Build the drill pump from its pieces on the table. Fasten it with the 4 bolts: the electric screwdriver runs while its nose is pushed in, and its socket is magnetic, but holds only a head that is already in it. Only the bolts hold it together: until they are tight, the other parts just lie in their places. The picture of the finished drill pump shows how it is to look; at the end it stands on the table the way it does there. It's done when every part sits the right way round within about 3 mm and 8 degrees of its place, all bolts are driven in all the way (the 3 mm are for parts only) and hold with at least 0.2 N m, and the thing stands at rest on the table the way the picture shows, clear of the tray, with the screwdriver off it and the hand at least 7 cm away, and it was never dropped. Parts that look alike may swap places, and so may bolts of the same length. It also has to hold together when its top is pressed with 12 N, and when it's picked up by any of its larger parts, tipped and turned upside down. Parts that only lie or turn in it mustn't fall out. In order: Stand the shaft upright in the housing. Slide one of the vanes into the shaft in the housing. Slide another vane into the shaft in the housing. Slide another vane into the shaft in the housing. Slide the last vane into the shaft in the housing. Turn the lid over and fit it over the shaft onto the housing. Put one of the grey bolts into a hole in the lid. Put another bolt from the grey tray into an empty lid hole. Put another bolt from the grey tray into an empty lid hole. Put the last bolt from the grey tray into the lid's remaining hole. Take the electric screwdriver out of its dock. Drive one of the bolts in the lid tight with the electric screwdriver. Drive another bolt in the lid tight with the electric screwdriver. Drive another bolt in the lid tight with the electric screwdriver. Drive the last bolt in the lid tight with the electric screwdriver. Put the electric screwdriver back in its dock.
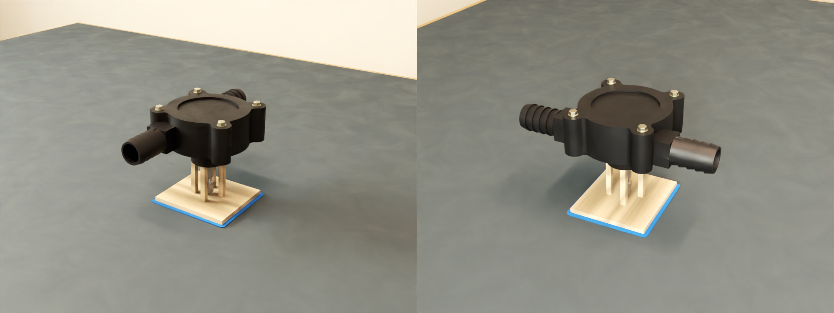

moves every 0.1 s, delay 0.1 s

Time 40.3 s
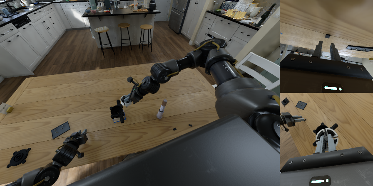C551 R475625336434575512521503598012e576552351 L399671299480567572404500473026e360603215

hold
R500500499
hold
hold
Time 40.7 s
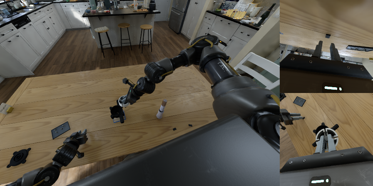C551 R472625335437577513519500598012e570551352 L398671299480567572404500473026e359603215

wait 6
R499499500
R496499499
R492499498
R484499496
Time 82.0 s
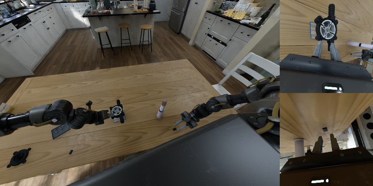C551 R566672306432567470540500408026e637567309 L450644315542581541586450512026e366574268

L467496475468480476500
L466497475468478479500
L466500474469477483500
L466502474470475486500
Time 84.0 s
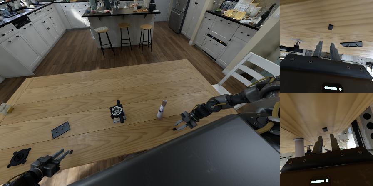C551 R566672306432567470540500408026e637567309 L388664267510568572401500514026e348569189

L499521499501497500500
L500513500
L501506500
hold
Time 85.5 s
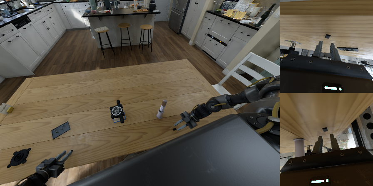C551 R566672306432567470540500408026e637567309 L387672267508567574401500511026e349577192

L500505499500502500500
L500504499500502499500
L500504500500502499500
L500505500
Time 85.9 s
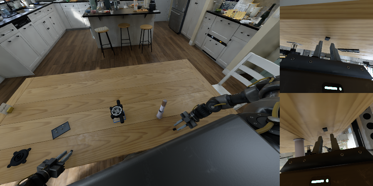C551 R566672306432567470540500408026e637567309 L387674266510567574401500514026e349578192

L500506500
L500506500
L500505500
L500504500
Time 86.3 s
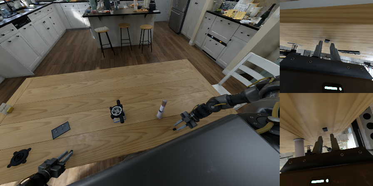C551 R566672306432567470540500408026e637567309 L387676266511567574401501515026e350579193

L500504500
L500503500
L500503500
L500500500
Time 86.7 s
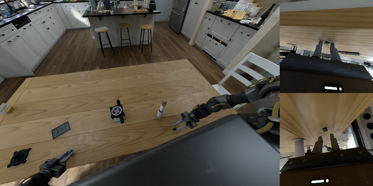C551 R566672306432567470540500408026e637567309 L387678267511567574401501514026e350581193

hold
L500500500500500500500
hold
hold
hold
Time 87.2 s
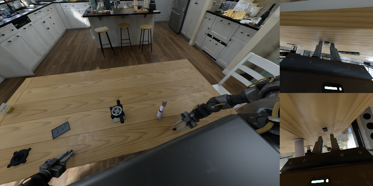C551 R566672306432567470540500408026e637567309 L387678267511566574401500514026e350581193

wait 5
L500500499
hold
hold
L500500499500500500474
hold
hold
L500500500
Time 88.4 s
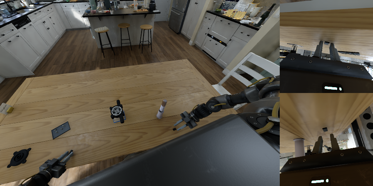C551 R566672306432567470540500408026e637567309 L387678266511566574401500514016e350581193

hold
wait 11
L500499500
L500494500
L500488500
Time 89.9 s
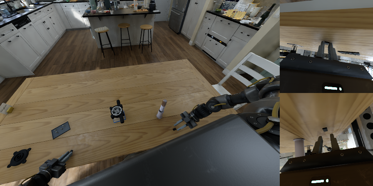C551 R566672306432567470540500408026e637567309 L387678266511567574401500514013e350580193

L501480502500502502500
L504476504501504504500
L509480509501509509500
L516486514502514515500
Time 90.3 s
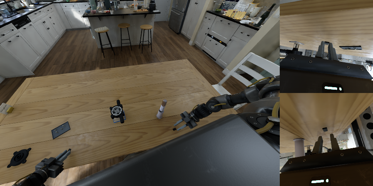C551 R566672306432567470540500408026e637567309 L388670267511567574402496518013e349576191

L523488522503521522500
L528487528503526528500
L533485531504530532500
L535484533504533534500
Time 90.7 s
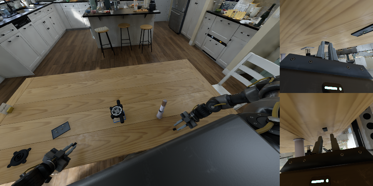C551 R566672306432567470540500408026e637567309 L397664277511568573419464546013e349578195

L536484534504534535500e503517536
L536484534504534535500
L536485534504535535500
L536485534505535535500
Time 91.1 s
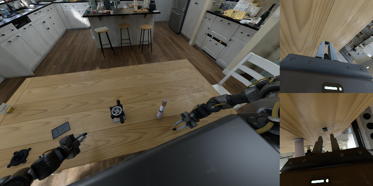C551 R566672306432567470540500408026e637567309 L412658290512570571473434570013e350584208

L536484534505535535500e509508554
L536484533504535534500
L535484533504535534500
L535485534504536533500
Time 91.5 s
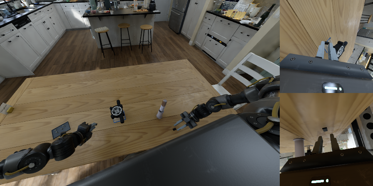C551 R566673306432567470540500408026e637567310 L427652304512571569542433561013e353588230

L536485534504536533500e526469586
L535485534504536533500
L534486533504534532500
L531487531504532530500
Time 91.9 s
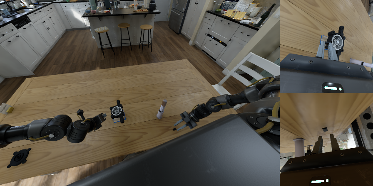C551 R566672306432567470540500408026e637567309 L441646318513573567590462523013e363578262

L527489526503528526500e544464554
L520493520502522521500
L514501513502515514500
L508509507501509508500
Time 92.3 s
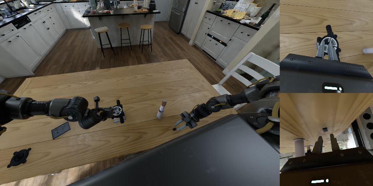C551 R566672306432567470540500408026e637567309 L451642329512575565599495487013e379565284

L504513503
L501512501500501501500
L500508500
hold
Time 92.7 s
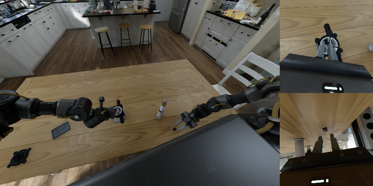C551 R566672306432567470540500408026e637567309 L452647330512575565598500481013e382567286

hold
hold
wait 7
L500502500500501500500
L500504500
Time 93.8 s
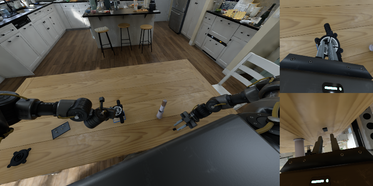C551 R566672306432567470540500408026e637567309 L452647330512575565598500482013e382568286

L500504500
L499504499501500500500
L499504499
L500504500
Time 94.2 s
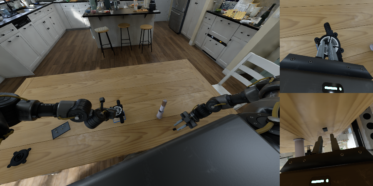C551 R566672306432567470540500408026e637567309 L452648330513575565598500481013e381570285

L500504501
L500505500
L499505500
L499504500
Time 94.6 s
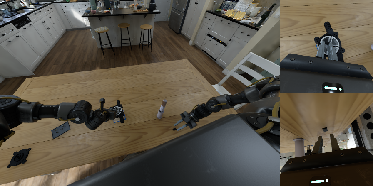C551 R566672306432567470540500408026e637567309 L452650330513574566598501481013e381572284

L499503500
L498502500
L497500501
L496500501
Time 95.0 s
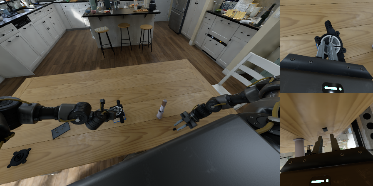C551 R566672306432567470540500408026e637567309 L452652330513574566598500481013e380573283

L495499501
L495500501500501500500
L497500502500505499500
L498500503500508500500
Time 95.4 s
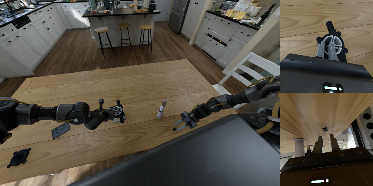C551 R566672306432567470540500408026e637567309 L450652331514575565598500479013e378572281

L498499503500510500500
L498500503500510500500
L498500503501510500500
L499500503501510500500
